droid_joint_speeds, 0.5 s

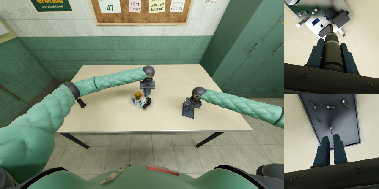R joints 44 70 -68 119 66 -78 -110, 584 -402 45, -1 1 -100, -36 -93 0, 9. L joints 66 25 -79 107 69 -97 79, 675 -51 158, 0 0 -100, 0 -100 0, 30. Torso joints 736. Base. Head -1 47. Camera 143 -5 733, 67 -1 -74, -1 -100 0

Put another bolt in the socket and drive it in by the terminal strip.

[0.00, 0.00, 0.00, 0.00, 0.00, 0.00, 0.00, 0.91, 0.00, 0.00, 0.00, -0.01, -0.01, 0.01, -0.01, 1.00, 0.000, 0.000, 0.000, 0.000, 0.00, 0.00]
